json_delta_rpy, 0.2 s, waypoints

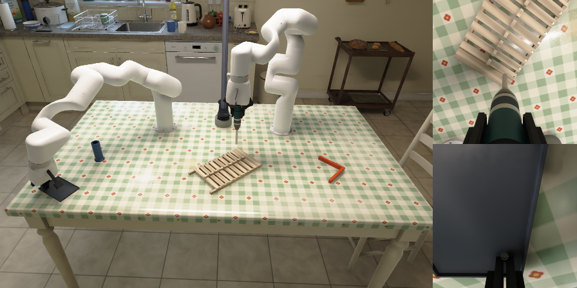R 591 -750 31, -16 -29 -94, 88 -48 0, 2. L 334 66 263, 0 0 -100, -27 -96 0, 34. Camera 1507 12 891, -82 -3 -57, -4 100 1

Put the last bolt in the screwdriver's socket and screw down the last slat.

{"right": {"position": {"x": -0.9, "y": 1.2, "z": 12.4}, "rotation": {"roll": 2.1, "pitch": -1.2, "yaw": 0.0}, "grip": 0.00}, "left": {"position": {"x": 0.0, "y": 0.1, "z": 1.1}, "grip": 0.00}}
